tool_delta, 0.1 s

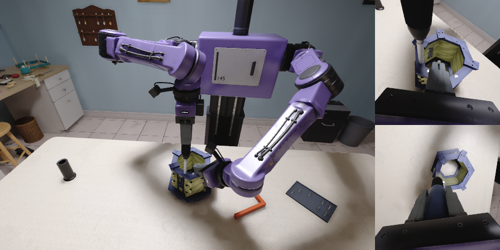R 0 321 423, 1 100 1, 8 -1 100, 35. L 42 467 427, -51 57 64, 78 0 62, 2. Base. Camera 620, 1 56 83, 100 -1 0

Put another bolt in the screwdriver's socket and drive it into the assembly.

R500500503500499500490 L497500502500500500501 B500500500
